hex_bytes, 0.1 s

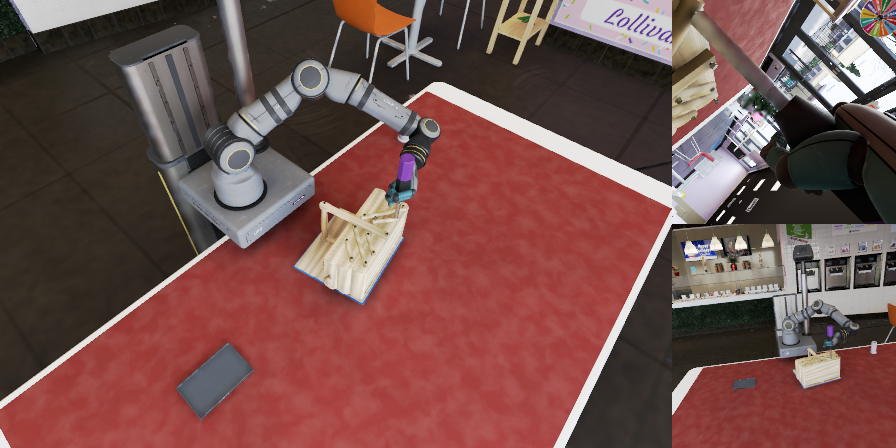R 120 688 618, -88 12 -46, 47 8 -88, 0, tips 31 55 85, 16 29 61, 5 28 60. Base. Camera 946, 1 79 61, 100 -1 0

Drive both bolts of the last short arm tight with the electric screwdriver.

800800800800800800FFF8008008007F4800801800800800800800800
